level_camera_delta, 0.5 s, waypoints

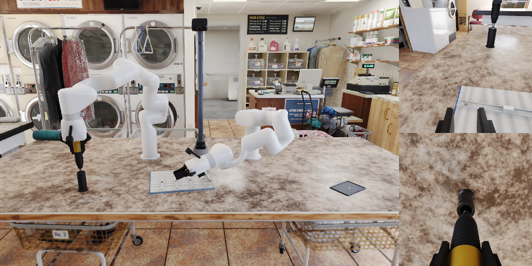R -576 410 1203, -1 99 11, -98 2 -19, 36. L -99 547 1212, -91 31 -28, -30 0 96, 26. Camera 627, 0 27 96, 100 0 0

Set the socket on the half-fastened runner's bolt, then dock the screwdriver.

R500529500500499500465 L500500500500501500500
